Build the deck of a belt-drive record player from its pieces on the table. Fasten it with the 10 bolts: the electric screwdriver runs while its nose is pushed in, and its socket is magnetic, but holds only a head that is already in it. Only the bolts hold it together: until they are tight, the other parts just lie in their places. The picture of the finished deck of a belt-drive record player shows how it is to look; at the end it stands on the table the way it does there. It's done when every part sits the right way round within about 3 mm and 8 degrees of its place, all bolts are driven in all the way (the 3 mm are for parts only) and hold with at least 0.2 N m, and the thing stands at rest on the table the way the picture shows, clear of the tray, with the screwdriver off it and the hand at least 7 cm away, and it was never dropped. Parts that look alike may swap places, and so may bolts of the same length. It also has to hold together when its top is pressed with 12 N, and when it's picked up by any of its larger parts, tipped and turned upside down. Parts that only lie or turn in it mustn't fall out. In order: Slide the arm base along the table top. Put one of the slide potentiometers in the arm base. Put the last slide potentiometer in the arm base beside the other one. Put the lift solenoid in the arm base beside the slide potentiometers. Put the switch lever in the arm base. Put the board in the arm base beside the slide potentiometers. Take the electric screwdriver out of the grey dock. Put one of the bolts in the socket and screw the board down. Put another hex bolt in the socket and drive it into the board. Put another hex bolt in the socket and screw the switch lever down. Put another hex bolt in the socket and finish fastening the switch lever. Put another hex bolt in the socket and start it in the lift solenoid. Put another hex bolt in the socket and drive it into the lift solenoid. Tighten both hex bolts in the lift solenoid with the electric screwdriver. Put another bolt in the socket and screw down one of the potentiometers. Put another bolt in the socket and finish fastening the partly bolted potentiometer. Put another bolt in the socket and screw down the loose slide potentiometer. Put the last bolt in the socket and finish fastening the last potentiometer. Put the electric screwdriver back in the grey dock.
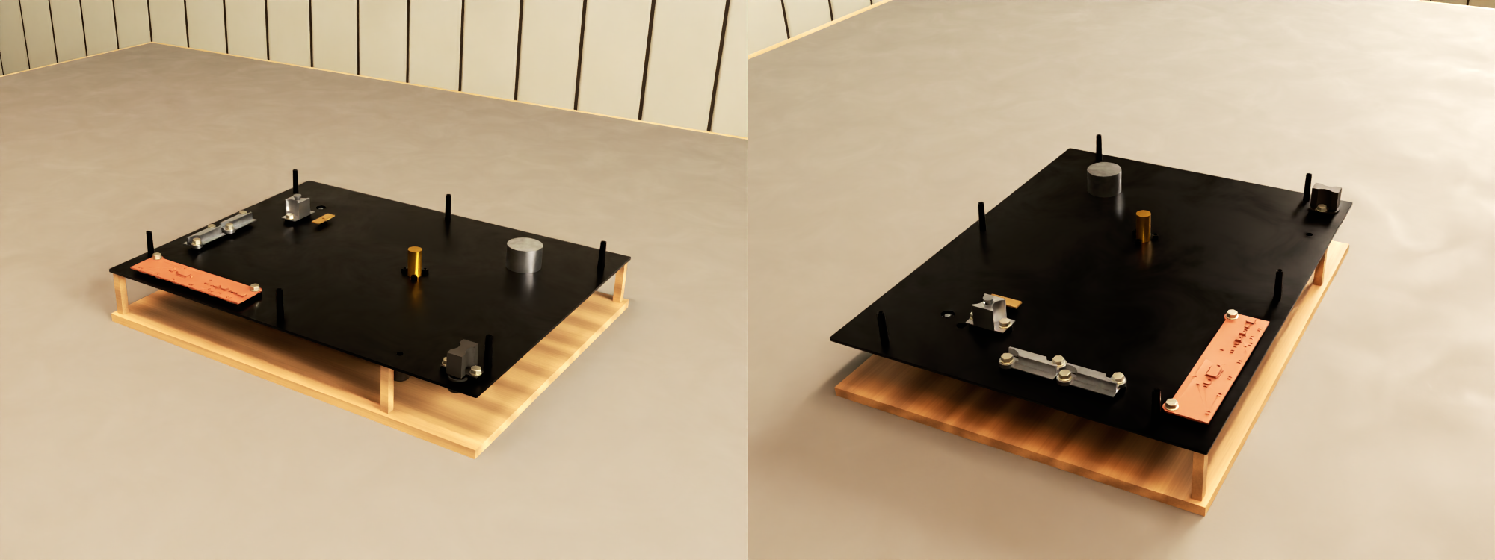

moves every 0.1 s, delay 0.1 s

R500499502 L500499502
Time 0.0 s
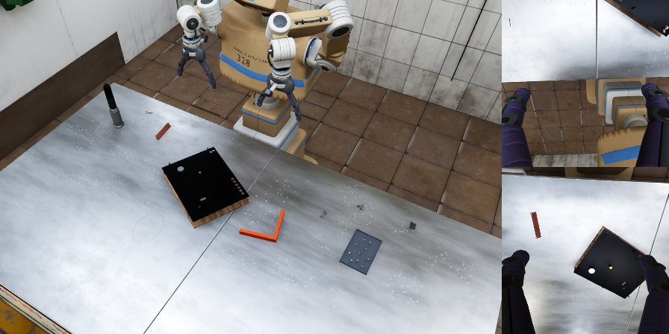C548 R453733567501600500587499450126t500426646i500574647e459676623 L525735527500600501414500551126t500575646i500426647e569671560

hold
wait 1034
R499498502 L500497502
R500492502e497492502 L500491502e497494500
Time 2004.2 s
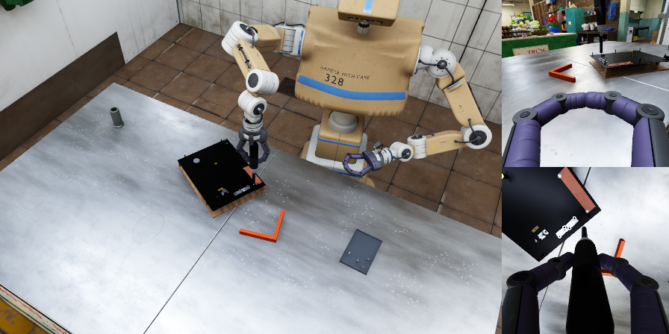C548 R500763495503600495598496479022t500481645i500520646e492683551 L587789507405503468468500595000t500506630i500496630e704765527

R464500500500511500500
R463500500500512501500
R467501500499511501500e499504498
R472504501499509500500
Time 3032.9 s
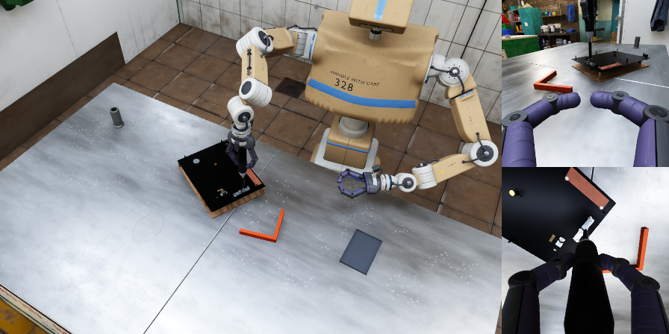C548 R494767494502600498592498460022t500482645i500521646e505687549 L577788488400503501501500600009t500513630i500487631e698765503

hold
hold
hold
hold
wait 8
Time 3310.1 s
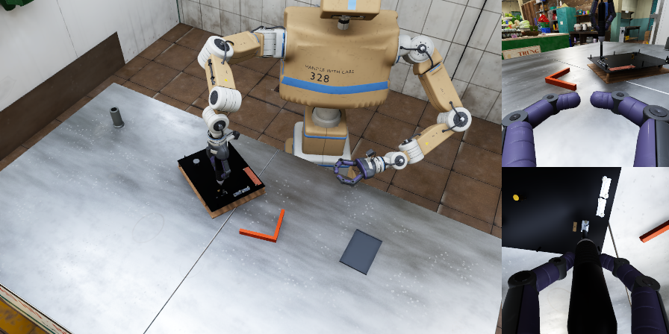C548 R476773490501600496567497426022t500482645i500521646e473692545 L577788498403503475475500597009t500513630i500487631e689764545

R501499502500481500500
R501499502500481500500
R501498502500482500500
R501498501500488500500
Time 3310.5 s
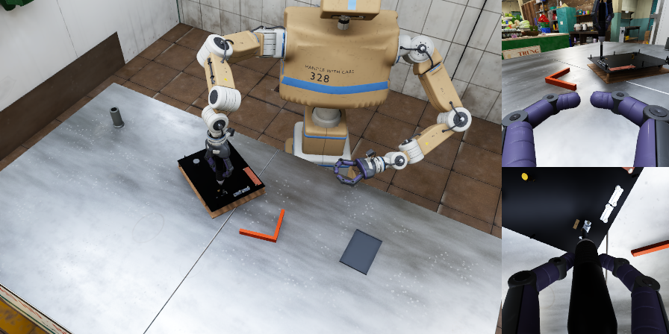C548 R475773491502600497583497444022t500482645i500521646e473691545 L577788498403503475475500597009t500513630i500487631e689764545

R501498501500495500500
hold
hold
hold
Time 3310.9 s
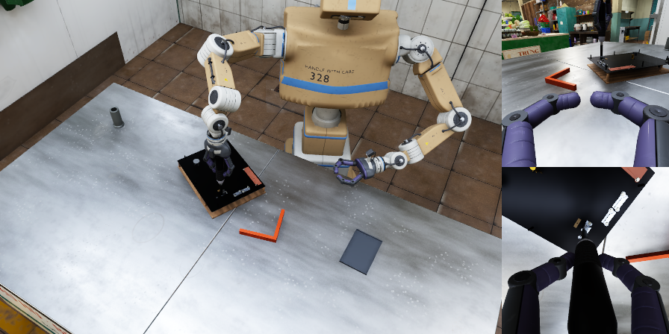C548 R475773491502600497589497454022t500482645i500521646e473691545 L577788498403503475475500597009t500513630i500487631e689764545

hold
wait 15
R501495502
R501490501
R501486501
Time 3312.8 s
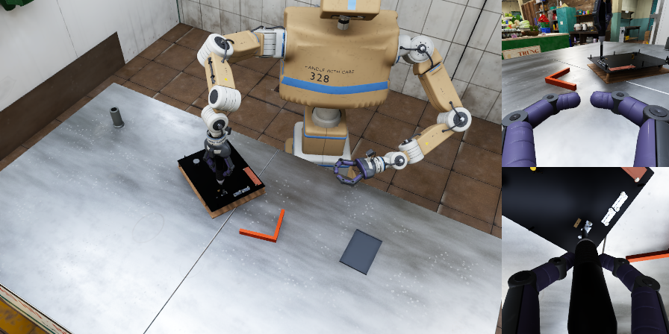C548 R475771491502600497589497454022t500482645i500521646e474690545 L577788498403503475475500597009t500513630i500487631e690764545

R501485501
R501488502
hold
hold
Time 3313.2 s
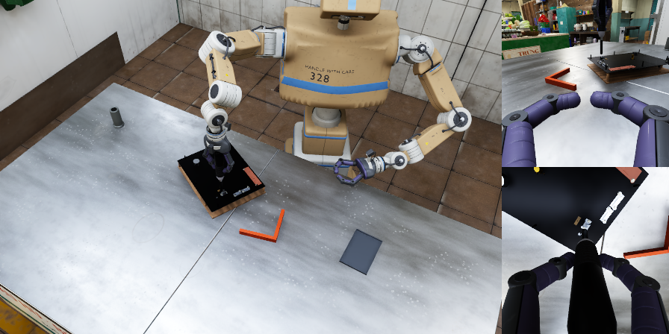C548 R475767491502600497589497454022t500482645i500521646e475688546 L577788498403503475475500597009t500513630i500487631e690764545

hold
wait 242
R500499502500501500500
R498500502499502499500
R498502502499502499500
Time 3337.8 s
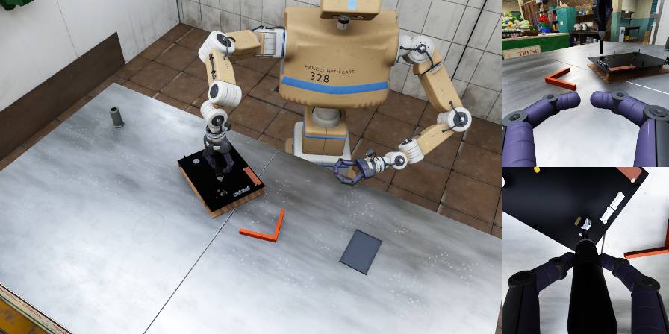C548 R475768491503600497588496453022t500482645i500521646e474688546 L577788498403503475475500597009t500513630i500487631e690764545

R499503503
R500502502
hold
hold
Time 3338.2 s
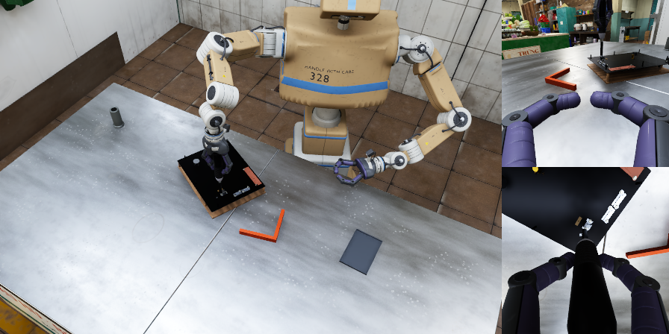C548 R474770491503600496588496452022t500482645i500521646e473689546 L577788498403503475475500597009t500513630i500487631e690764545

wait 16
R502498502
hold
hold
R501499502
R502500502
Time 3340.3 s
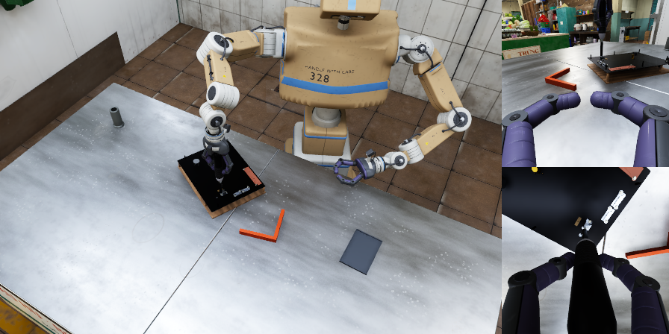C548 R475770491503600496588496452022t500482645i500521646e473689546 L577788498403503475475500597009t500513630i500487631e690764545

R502501502
R502501502
R502502502
R502502502
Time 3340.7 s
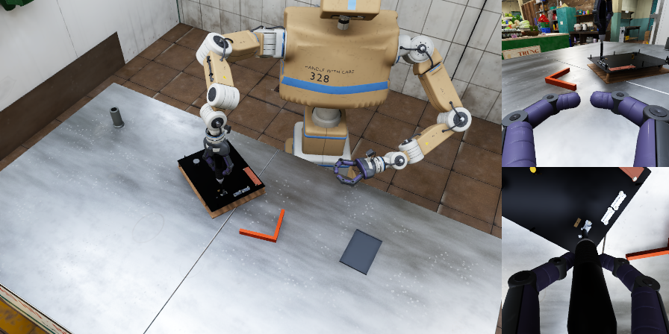C548 R475771491503600496588496452022t500482645i500521646e472690546 L577788498403503475475500597009t500513630i500487631e690764545

R501501502
R501500502
hold
R501499502
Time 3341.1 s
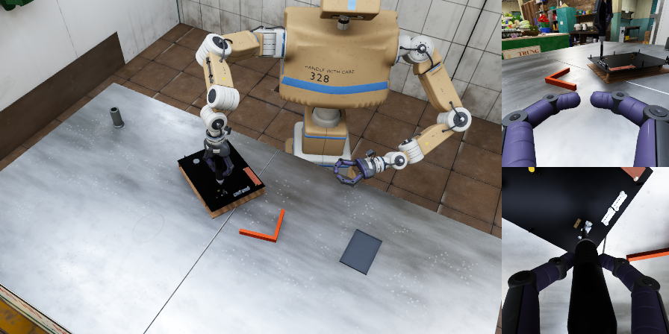C548 R475772491503600496588496452022t500482645i500521646e472691546 L577788498403503475475500597009t500513630i500487631e690764545

R501500502
R501500501
R501497502
hold
hold
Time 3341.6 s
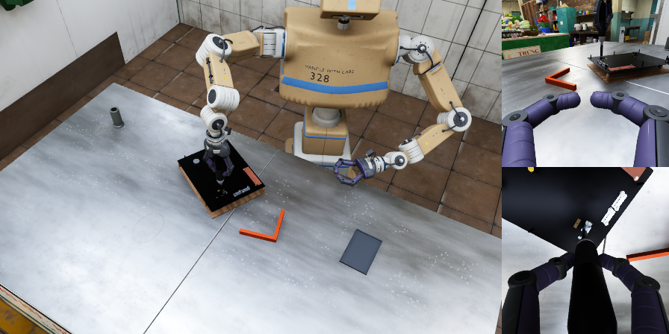C548 R475772491503600496588496452022t500482645i500521646e472691546 L577788498403503475475500597009t500513630i500487631e689764545

R501498501
hold
hold
hold
hold
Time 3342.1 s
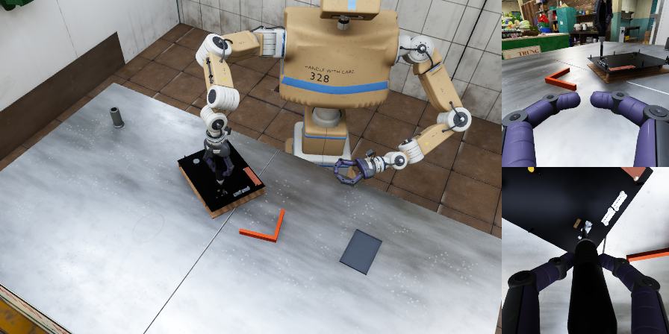C548 R475773491503600496588496452022t500482645i500521646e472691546 L577788498403503475475500597009t500513630i500487631e690764545

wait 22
R501497502
hold
R501498501
hold
R501499501
hold
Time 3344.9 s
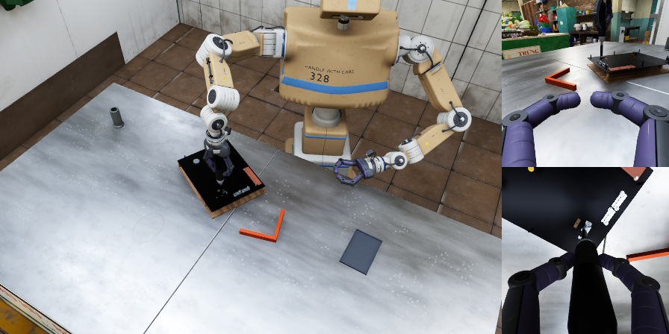C548 R475773491503600496588496452022t500482645i500521646e472691546 L577788498403503475475500597009t500513630i500487631e690764545

hold
hold
hold
hold
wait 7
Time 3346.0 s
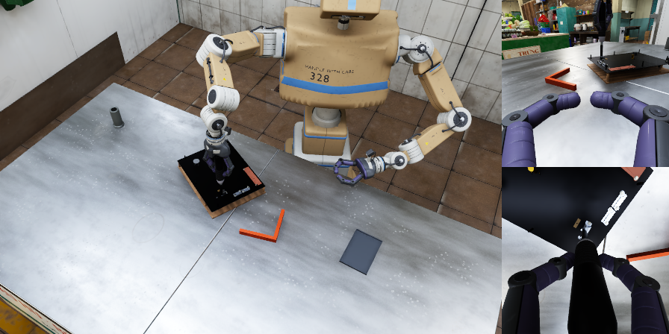C548 R475773491503600496588496452022t500482645i500521646e472691546 L577788498403503475475500597009t500513630i500487631e689764545

hold
hold
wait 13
R501497502
R500497502500498499500
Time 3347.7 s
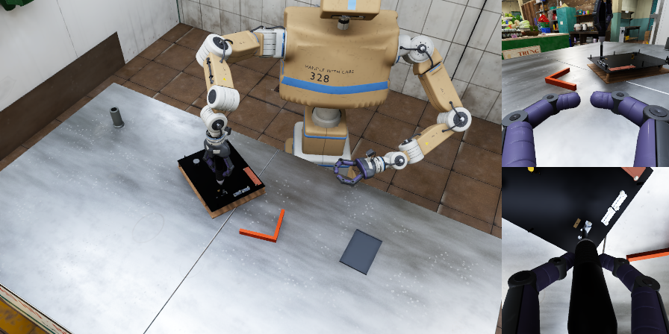C548 R475773491503600496588496452022t500482645i500521646e472691546 L577788498403503475475500597009t500513630i500487631e689764545

R500498501500492499500
R501499501499486500500
R501499501499484500500
R501499501500488500500
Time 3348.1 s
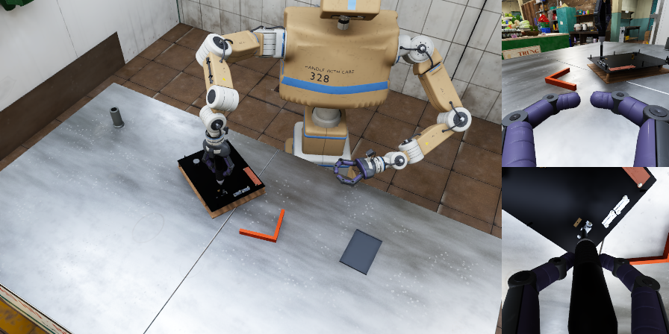C548 R475773491504600496594495468022t500482645i500521646e472691546 L577788498403503475475500597009t500513630i500487631e690764545

R501499501500501500500
R502499501500513500500
R501499502500518500500
R501499502500519500500
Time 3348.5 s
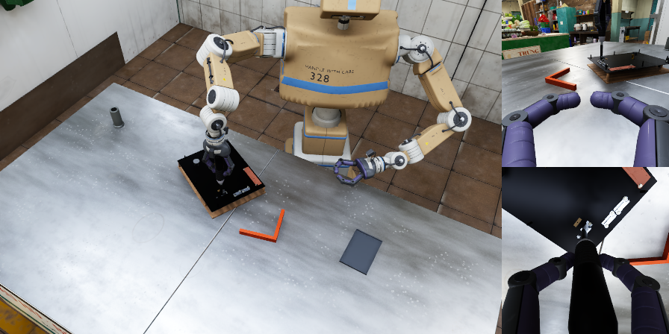C548 R475773491503600496590496457022t500482645i500521646e473691546 L577788498403503475475500597009t500513630i500487631e689764545

R501499502500519499500
R501499501499518500500
R501499502499514500500
R501499502500508500500
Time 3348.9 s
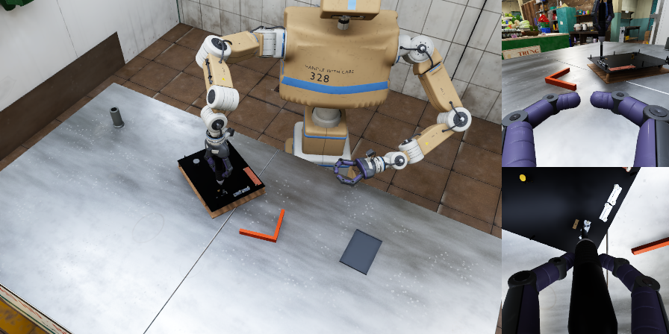C548 R475773491502600495576495436022t500482645i500521646e471692546 L577788498403503475475500597009t500513630i500487631e689764545

R500499501500496500500
R500499501500486500500
R500499502500484500500
R501500502500487500500
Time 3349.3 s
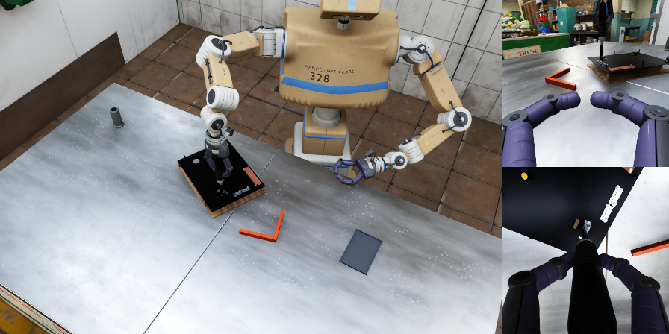C548 R475773491503600496584496446022t500482645i500521646e472692546 L577788498403503475475500597009t500513630i500487631e689764545

R501500502500493500500
hold
hold
hold
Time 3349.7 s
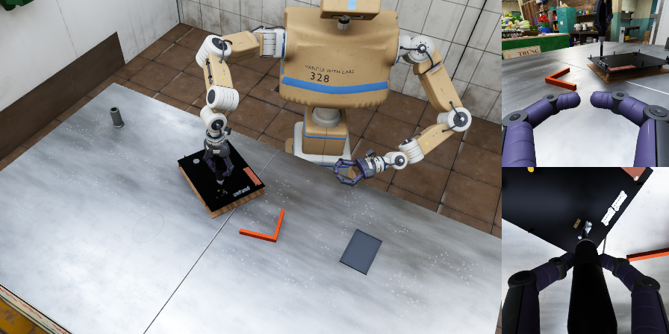C548 R475773491503600496587496452022t500482645i500521646e472692546 L577788498403503475475500597009t500513630i500487631e689764545

hold
hold
hold
hold
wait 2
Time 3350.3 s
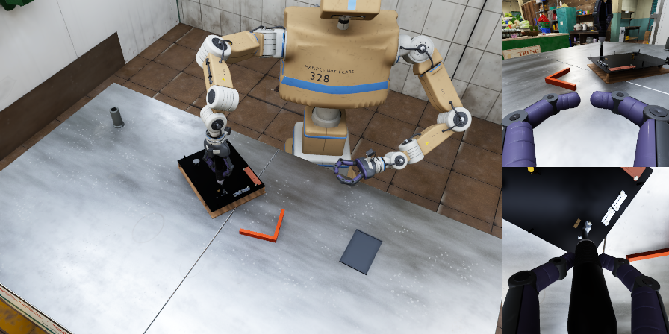C548 R475773491503600496587496452022t500482645i500521646e472692546 L577788498403503475475500597009t500513630i500487631e689764545

hold
hold
hold
hold
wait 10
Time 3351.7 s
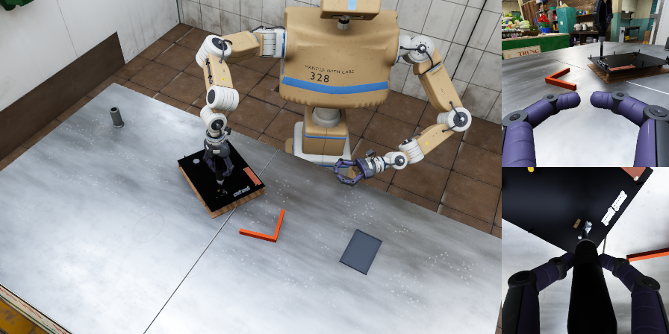C548 R475773491503600496587496452022t500482645i500521646e472692546 L577788498403503475475500597009t500513630i500487631e689764545

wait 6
R501498501
R501497501500499500500
R501498501500493500500
R501499501499487500500
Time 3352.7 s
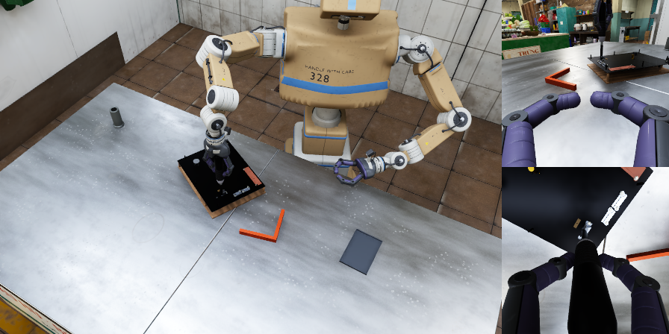C548 R475773491503600497589496455022t500482645i500521646e472692546 L577788498403503475475500597009t500513630i500487631e689764545

R501499501499484500500
R501499502500486500500
R501500501500498500500e505499497
R501500501500511499500
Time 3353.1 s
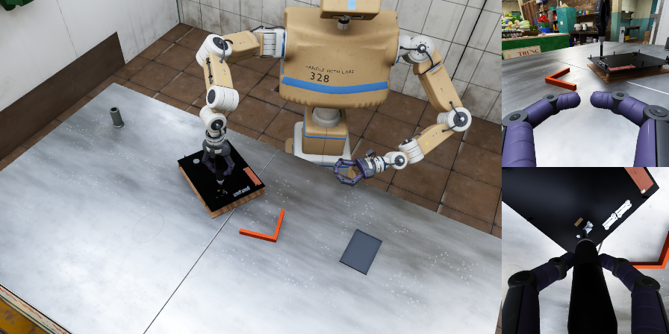C548 R475773491504600497595496470022t500482645i500521646e473691546 L577788498403503475475500597009t500513630i500487631e689764545

R501499501500518499500
R501499502500519500500
R501499502500519500500
R501499502500518500500
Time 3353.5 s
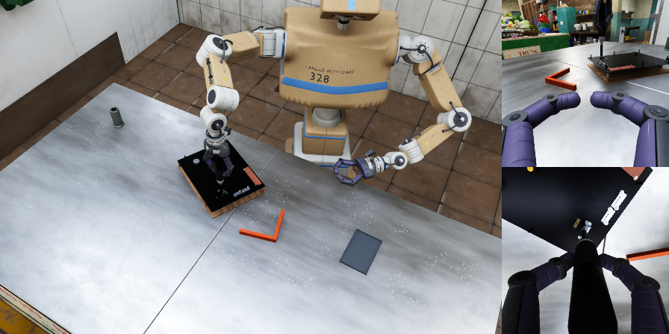C548 R475773491503600496586496449022t500482645i500521646e472691546 L577788498403503475475500597009t500513630i500487631e690764545

R501499501499516500500
R501499502500510500500
R501499502500498500500
R500499501500488500500
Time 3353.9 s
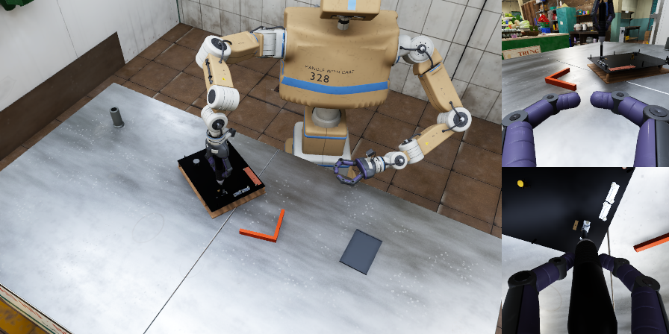C548 R475773491502600496576496436022t500482645i500521646e472692546 L577788498403503475475500597009t500513630i500487631e690764545

R500499500500484499500
R501499500500485499500
R501499501499491500500
hold
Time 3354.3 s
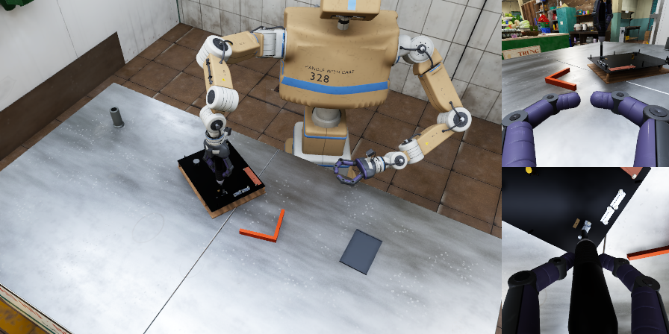C548 R475773491503600496587495452022t500482645i500521646e472692546 L577788498403503475475500597009t500513630i500487631e690764545

hold
R501499501500500500500
hold
hold
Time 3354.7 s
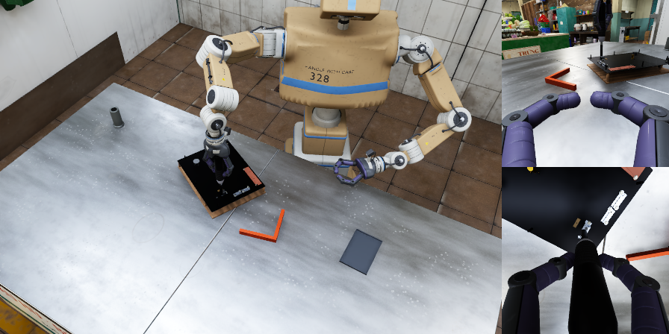C548 R475773491503600496588495452022t500482645i500521646e472692545 L577788498403503475475500597009t500513630i500487631e690764545

hold
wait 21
R500498501
R500498501500496500500
R501499501500488500500
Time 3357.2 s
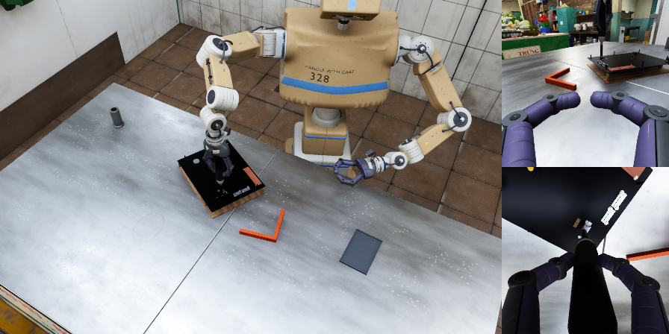C548 R475773491503600497589495454022t500482645i500521646e473692545 L577788498403503475475500597009t500513630i500487631e690764545

R501499502499483500500
R501499502499481500500
R500499502500481500500
R501500501500481500500e506497497
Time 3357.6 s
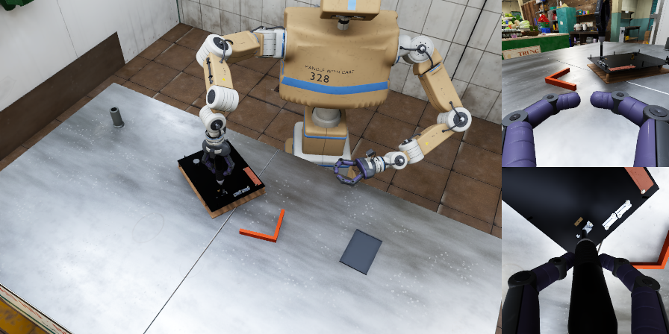C548 R474773491504600497598495479022t500482645i500521646e473691545 L577788498403503475475500597009t500513630i500487631e690764545

R501500501500482500500
R500500501500481500500
hold
R501500502500504500500
